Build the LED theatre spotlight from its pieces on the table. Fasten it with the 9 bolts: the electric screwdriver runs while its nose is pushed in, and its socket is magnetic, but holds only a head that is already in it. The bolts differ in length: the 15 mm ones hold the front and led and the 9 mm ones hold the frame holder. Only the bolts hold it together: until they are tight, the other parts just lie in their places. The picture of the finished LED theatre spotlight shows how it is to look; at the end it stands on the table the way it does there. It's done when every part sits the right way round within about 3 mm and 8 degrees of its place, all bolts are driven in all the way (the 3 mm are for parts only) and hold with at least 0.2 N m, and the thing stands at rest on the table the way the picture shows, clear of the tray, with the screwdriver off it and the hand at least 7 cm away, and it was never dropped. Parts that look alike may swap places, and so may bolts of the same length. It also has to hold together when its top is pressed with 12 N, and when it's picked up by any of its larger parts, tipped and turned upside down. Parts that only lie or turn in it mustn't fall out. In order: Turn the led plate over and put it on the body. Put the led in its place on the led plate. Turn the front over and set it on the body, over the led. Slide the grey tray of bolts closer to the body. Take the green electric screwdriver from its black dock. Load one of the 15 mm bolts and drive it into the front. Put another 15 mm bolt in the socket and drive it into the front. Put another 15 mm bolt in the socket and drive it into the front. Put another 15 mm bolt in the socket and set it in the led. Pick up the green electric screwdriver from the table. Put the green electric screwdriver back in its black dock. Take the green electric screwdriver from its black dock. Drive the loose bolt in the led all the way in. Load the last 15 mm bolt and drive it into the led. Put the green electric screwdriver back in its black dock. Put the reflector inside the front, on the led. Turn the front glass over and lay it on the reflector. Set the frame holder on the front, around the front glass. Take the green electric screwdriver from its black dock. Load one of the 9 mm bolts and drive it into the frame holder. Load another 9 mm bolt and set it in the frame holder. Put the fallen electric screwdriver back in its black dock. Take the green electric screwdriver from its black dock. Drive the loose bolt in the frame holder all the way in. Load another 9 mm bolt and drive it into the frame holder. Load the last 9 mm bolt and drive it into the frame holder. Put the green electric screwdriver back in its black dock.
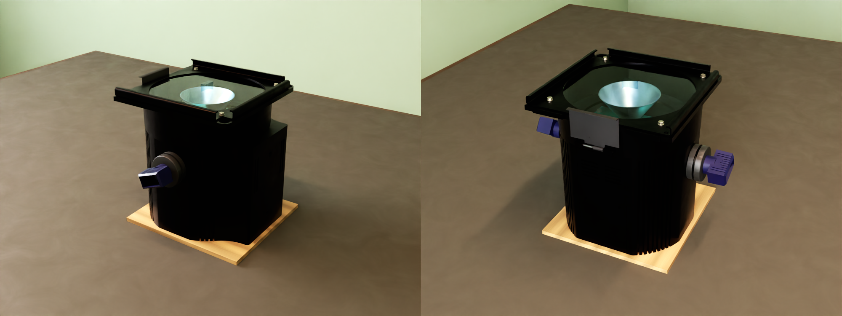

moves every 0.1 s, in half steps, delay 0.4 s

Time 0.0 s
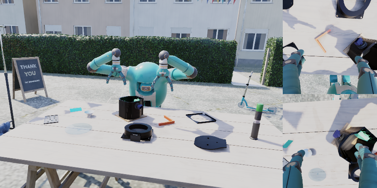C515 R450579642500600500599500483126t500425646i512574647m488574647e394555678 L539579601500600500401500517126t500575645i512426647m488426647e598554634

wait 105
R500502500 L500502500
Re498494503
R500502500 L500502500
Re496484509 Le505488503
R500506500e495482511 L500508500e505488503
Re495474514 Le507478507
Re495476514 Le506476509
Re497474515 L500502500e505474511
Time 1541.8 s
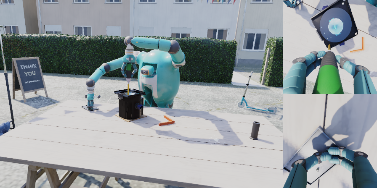C515 R395643654500600499501499400000t500495628i512505630m488504630e415562723 L478557600500600498598501518025t500522644i512481646m488477645e553506600

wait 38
Lm500520492
hold
hold
hold
hold
hold
L500500500
L500496500
L500494500
L502494501
hold
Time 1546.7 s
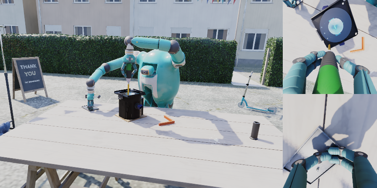C515 R395643654499600499501499400000t500495628i512505630m488504630e414562723 L478557600500600498598501518025t500522644i512481646m488477645e553506600

hold
L500500500
L500504500
L500504500
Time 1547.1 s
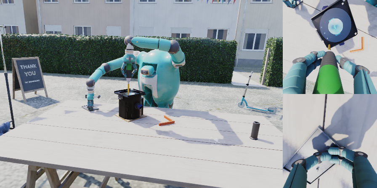C515 R395643654499600499501499400000t500495628i512505630m488504630e414562723 L478556600500600498598501518025t500522644i512481646m488477645e553505600

L500504500
L500502500
hold
hold
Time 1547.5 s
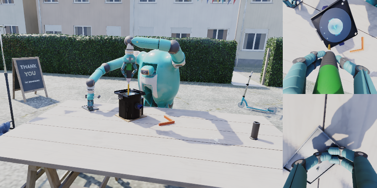C515 R395643654499600499501499400000t500495628i512505630m488504630e414562723 L478557600500600498598501518025t500522644i512481646m488477645e553506600

hold
hold
hold
hold
hold
hold
hold
hold
R500500500
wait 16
L502496501
L502494501
hold
L499494502
L500496500
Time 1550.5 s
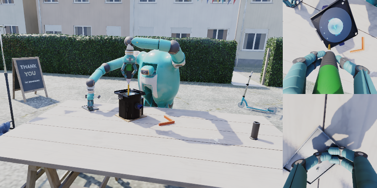C515 R395643654499600499501499400000t500495628i512505630m488504630e415562723 L478557600500600498598501518025t500522644i512481646m488477645e553506599

L500498500
L502502501
L500504500
L500504500
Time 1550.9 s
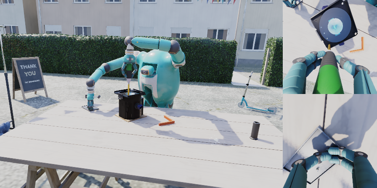C515 R395643654499600499501499400000t500495628i512505630m488504630e415562723 L479557600500600498598501518025t500522644i512481646m488477645e553506599

L500504500
hold
hold
hold
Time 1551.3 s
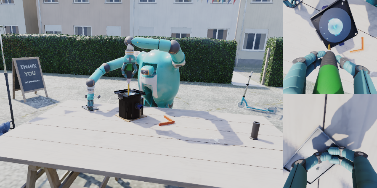C515 R395643654499600499501499400000t500495628i512505630m488504630e415562723 L479557600500600498598501518025t500522644i512481646m488477645e553506599

hold
hold
hold
hold
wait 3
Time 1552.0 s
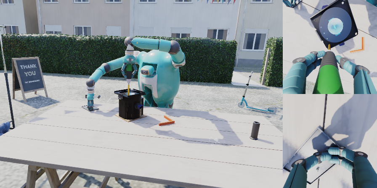C515 R395643654500600499501499400000t500495628i512505630m488504630e415562723 L479558600500600498598501518025t500522644i512481646m488477645e553506599

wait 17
L499502502
hold
hold
hold
hold
hold
